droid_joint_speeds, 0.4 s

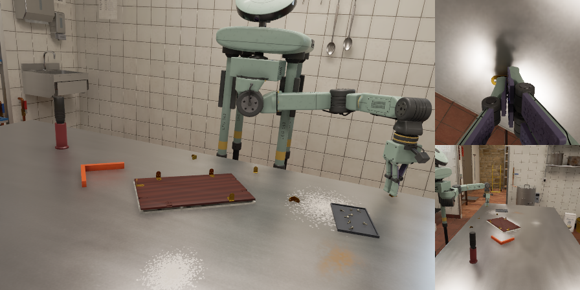R joints -103 97 86 78 84 95 -9, 493 537 35, 0 0 -100, 55 -84 0, 0. Torso joints 542. Base. Camera 1533 310 403, -91 -30 -29, -34 94 8

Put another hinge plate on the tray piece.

[0.08, 0.16, -0.13, 0.10, -0.19, 0.13, -0.56, 1.00, 0.000, 0.000, 0.000, 0.000]
